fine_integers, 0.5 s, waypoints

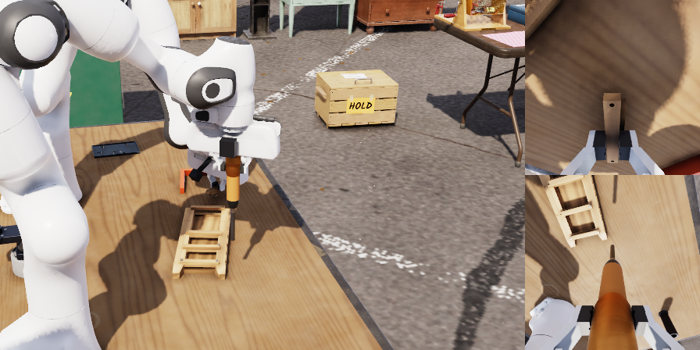R 450 -169 296, 0 1 -100, 87 -49 0, 34. L 509 245 44, 1 0 -100, -60 80 0, 11. Camera 111 -1511 940, 26 86 -43, 96 -28 2
44992,-16916,29644,-27026,-15872,-93,3447,50896,24491,4374,-9945,29737,2,1083

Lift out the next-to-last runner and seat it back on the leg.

44989,-16908,29743,-27027,-15870,-88,0,50895,24479,6301,-9948,29745,7,583
